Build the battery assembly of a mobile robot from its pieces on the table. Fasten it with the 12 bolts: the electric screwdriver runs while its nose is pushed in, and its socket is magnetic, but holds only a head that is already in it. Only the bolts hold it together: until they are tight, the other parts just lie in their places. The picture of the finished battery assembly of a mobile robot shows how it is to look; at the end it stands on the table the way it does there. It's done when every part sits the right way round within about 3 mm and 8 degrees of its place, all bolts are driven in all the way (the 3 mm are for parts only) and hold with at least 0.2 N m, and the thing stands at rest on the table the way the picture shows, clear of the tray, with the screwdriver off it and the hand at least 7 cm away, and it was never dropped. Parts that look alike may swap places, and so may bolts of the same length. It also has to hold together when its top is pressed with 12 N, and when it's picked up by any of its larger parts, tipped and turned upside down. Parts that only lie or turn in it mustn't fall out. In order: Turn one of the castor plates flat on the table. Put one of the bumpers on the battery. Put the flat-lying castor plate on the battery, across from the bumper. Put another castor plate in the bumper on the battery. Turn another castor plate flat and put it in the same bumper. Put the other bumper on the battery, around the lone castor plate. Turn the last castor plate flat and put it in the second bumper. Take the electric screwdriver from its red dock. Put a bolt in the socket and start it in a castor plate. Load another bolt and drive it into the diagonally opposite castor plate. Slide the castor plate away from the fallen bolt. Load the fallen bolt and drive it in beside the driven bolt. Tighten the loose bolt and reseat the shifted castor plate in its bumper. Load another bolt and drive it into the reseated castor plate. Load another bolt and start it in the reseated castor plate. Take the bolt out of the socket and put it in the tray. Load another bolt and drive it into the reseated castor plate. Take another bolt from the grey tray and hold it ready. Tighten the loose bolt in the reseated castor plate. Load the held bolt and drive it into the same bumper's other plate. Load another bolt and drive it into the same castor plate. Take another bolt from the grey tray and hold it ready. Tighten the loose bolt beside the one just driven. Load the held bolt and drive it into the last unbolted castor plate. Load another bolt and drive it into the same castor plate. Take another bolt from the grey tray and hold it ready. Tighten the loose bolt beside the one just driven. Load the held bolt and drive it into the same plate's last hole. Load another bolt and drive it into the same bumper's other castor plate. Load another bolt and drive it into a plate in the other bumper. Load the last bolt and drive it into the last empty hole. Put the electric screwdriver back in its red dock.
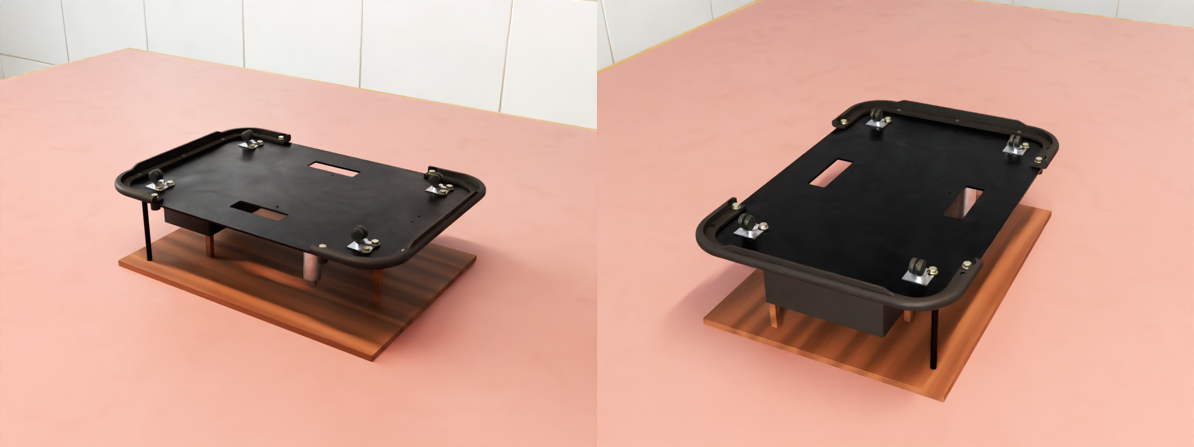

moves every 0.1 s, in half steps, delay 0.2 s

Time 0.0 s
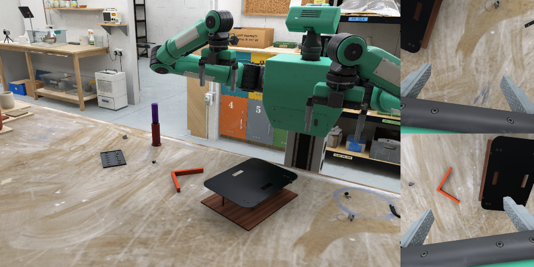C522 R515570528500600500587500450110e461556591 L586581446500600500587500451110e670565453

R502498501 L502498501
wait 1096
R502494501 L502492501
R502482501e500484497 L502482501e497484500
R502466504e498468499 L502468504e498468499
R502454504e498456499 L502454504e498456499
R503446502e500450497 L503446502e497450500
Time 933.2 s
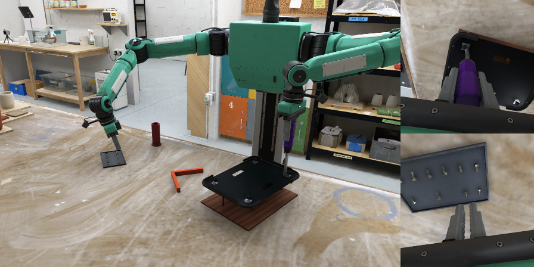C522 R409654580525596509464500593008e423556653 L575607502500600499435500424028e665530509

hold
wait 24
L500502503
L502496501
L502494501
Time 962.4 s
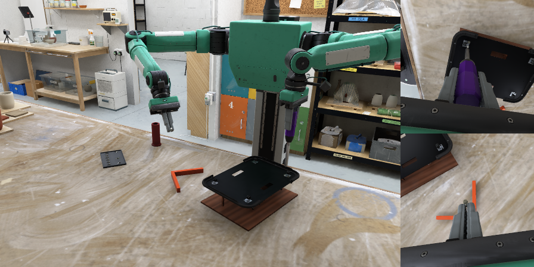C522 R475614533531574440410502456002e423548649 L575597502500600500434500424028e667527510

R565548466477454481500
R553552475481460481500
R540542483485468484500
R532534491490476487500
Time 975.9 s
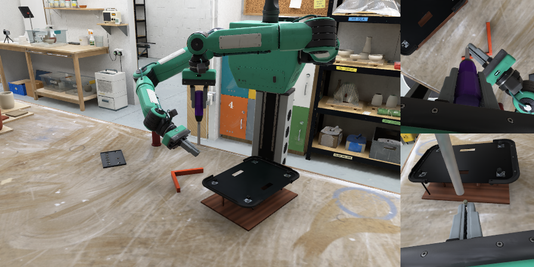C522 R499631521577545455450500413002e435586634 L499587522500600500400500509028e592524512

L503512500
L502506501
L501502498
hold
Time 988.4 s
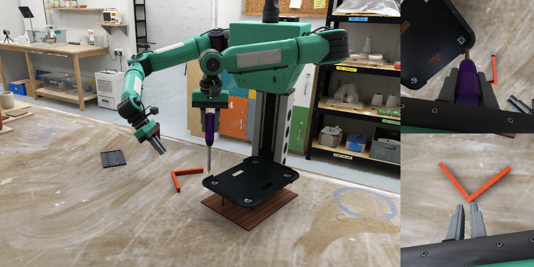C522 R462639537556581485477498403009e429571636 L509597491500600500400500509028e600531507

R395520534507474545497
R393520533504474545500e496474495 L503498500
R393520533499474544500
R392518535497474545500
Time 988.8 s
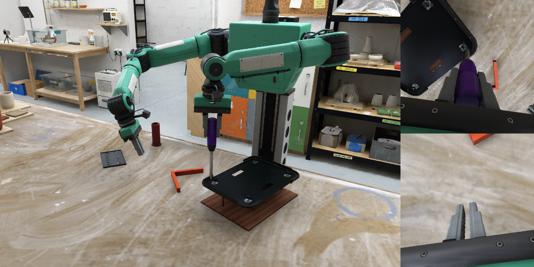C522 R439644545530595498497499400008e427565636 L510599488500600500400500509028e601533506

R397518535495474544500
R404516536495474541500
R417516531495478536500
R428518526495482531500
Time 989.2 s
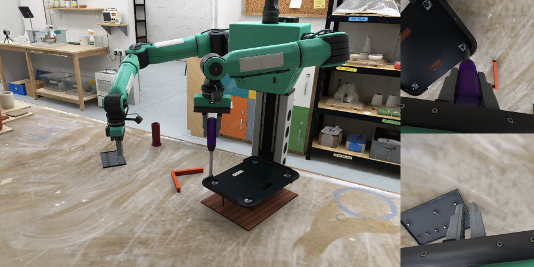C522 R415648552499600498516498401008e425561640 L510599488500600500400500509028e601533506

R447518518495486524500e498500509
R461516516497490518500
R478510509497494510500
R494508505498498506500
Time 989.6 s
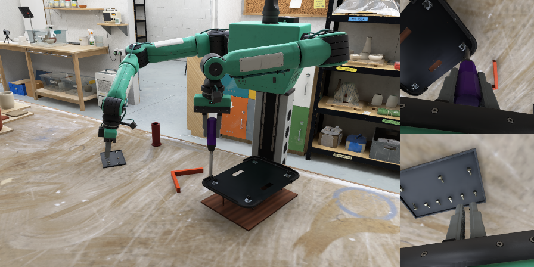C522 R401653557479598493529500404008e424561646 L510599488500600500400500509028e601533506

R502504501
hold
hold
hold
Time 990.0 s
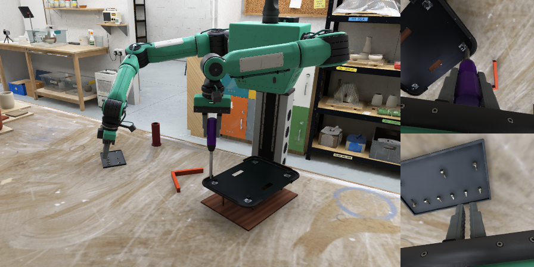C522 R399655558475597492531500405008e424561647 L510599488500600500400500509028e601533506

hold
hold
hold
hold
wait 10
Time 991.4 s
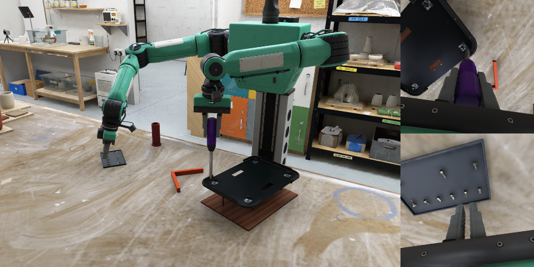C522 R399655558476597492531500405008e424561647 L510599488500600500400500509028e601533506

hold
hold
hold
hold
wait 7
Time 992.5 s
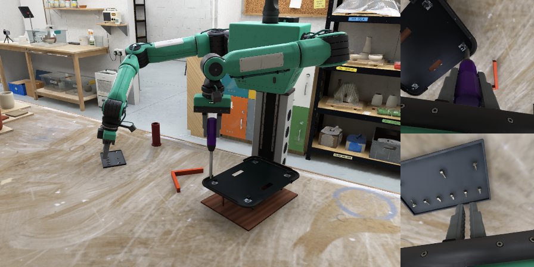C522 R399655558476597492531500405008e424561647 L510599488500600500400500509028e601533506

hold
hold
hold
hold
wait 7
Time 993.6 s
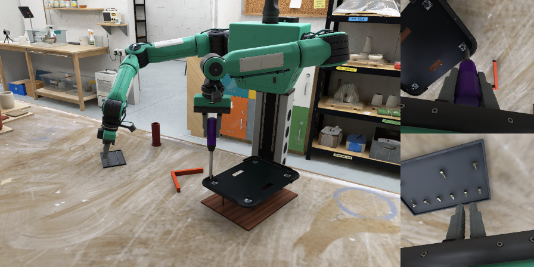C522 R399655558476597492531500405008e424561647 L510599488500600500400500509028e601533506

hold
hold
hold
hold
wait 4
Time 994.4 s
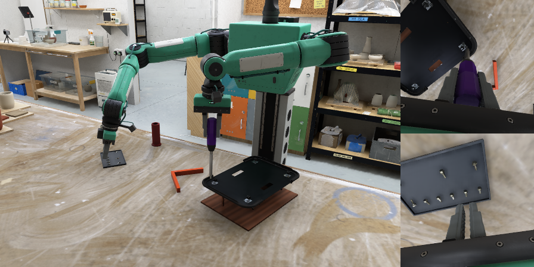C522 R399655558476597492531500405008e424561647 L510599488500600500400500509028e601533506

hold
hold
hold
hold
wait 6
